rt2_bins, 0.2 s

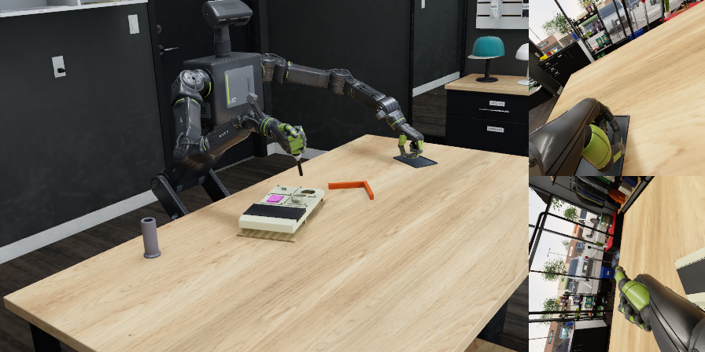R 707 -356 280, 87 46 14, 47 -75 -46, 0, tips 54 100 77, 22 32 65, 5 28 63, -11 27 62, -27 37 70. L 693 272 21, 10 -18 -98, -99 -8 -8, 0, tips 17 -38 106, 20 -51 108, 7 -44 67, -10 -41 60, -21 -41 54. Base. Camera 1712 -1724 731, -62 71 -32, 76 64 -6

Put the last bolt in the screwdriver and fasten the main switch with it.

0 140 155 134 145 127 138 255 128 128 128 128 128 128 128 128 128 128 128 128 128 128 128 113 115 127 133 126 71 255 128 128 128 128 128 128 128 128 128 128 128 128 128 128 128 128 128 128
